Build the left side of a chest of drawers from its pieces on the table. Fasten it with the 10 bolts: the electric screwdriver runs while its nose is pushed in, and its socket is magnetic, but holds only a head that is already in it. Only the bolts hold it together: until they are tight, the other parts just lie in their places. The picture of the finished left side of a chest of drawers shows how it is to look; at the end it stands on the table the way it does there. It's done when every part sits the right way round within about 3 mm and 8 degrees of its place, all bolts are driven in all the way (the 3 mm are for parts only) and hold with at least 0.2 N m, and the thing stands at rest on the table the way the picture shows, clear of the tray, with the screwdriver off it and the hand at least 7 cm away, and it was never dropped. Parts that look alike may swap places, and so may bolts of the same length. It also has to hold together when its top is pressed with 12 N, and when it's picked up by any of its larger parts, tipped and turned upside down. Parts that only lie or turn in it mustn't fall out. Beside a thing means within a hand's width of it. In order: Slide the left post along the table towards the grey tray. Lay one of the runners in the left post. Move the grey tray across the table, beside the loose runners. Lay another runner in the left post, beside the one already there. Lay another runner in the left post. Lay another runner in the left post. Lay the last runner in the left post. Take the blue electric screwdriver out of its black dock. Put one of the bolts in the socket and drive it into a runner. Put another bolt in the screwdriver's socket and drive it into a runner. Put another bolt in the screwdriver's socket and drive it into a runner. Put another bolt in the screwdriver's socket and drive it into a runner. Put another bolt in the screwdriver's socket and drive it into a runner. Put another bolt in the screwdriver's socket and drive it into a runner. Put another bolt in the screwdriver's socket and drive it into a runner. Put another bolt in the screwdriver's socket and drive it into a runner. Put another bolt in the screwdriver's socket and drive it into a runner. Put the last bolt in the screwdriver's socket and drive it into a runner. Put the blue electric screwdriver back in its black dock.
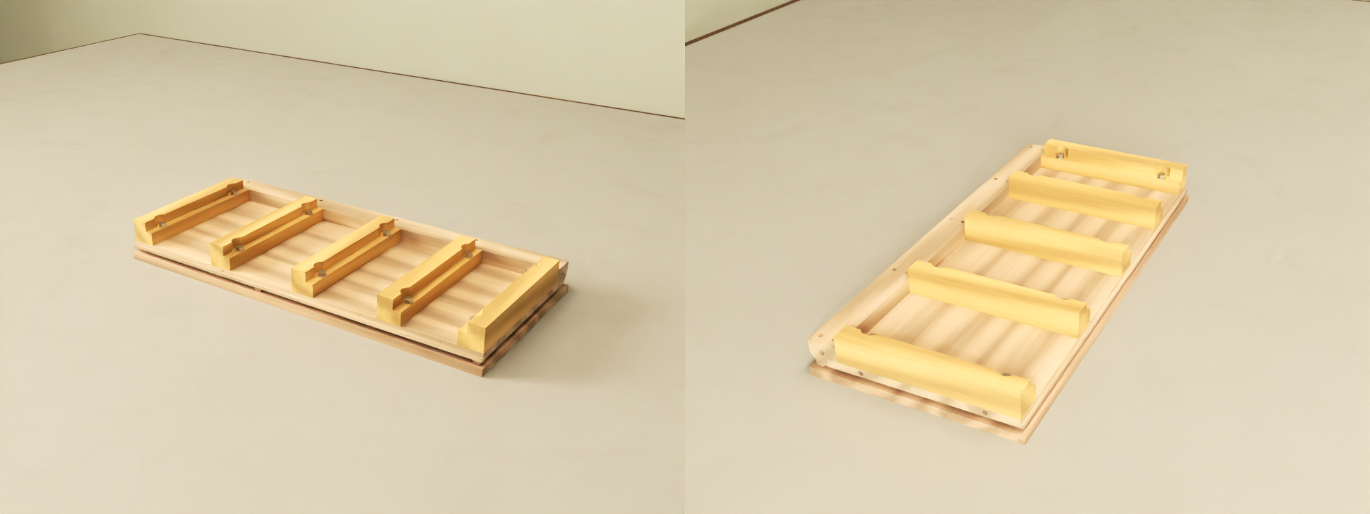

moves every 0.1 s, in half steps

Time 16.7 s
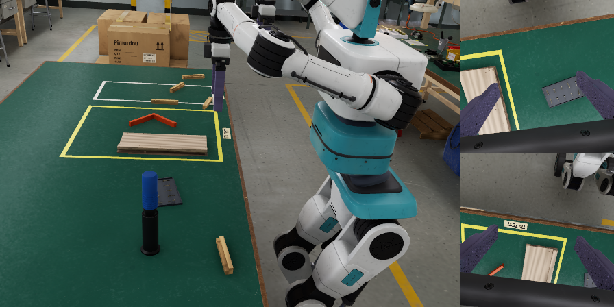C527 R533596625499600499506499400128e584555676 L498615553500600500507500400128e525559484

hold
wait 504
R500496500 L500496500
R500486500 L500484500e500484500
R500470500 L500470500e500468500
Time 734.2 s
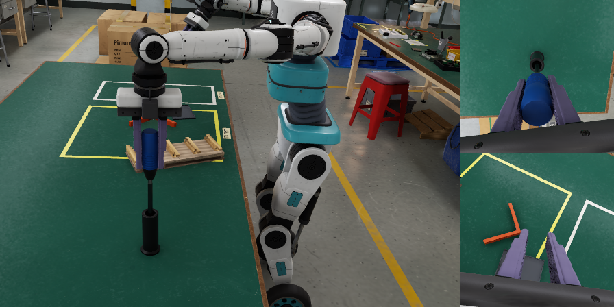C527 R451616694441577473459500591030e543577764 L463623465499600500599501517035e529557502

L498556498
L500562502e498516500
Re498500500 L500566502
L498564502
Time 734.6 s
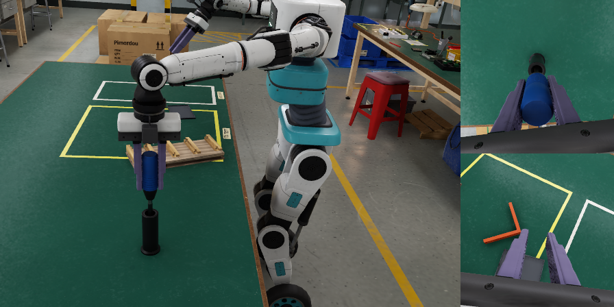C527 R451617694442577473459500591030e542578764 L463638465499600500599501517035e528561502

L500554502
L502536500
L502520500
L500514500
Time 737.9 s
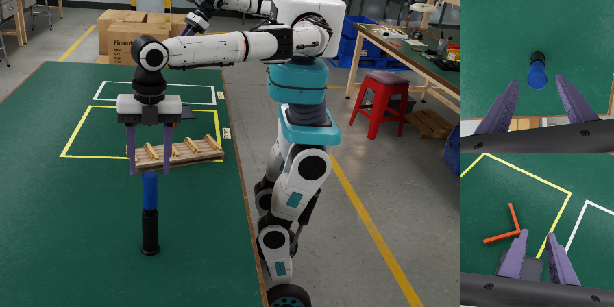C527 R451616694441577473459500591030e543577764 L463624465499600500599501517062e529557502

L500468504
L500484504
hold
hold
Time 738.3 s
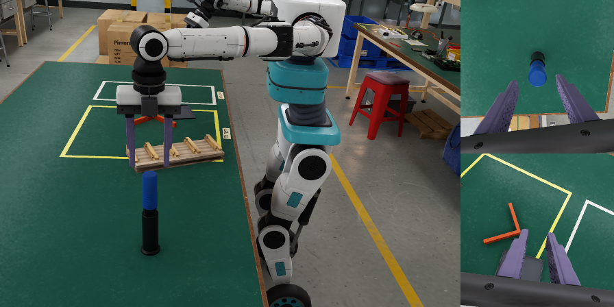C527 R451616694441577473459500591030e543577764 L463621465499600500599501517062e528555503

hold
hold
hold
hold
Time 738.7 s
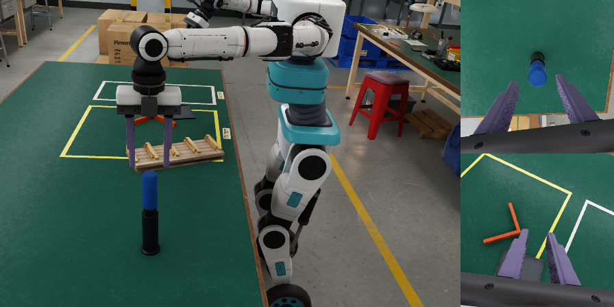C527 R451616694441577473459500591030e543577764 L463621465499600500599501517062e528555503

hold
hold
hold
hold
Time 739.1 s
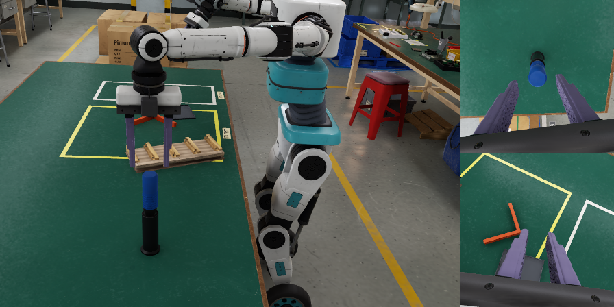C527 R451616694441577473459500591030e543577764 L463621465499600500599501517062e528555503

done
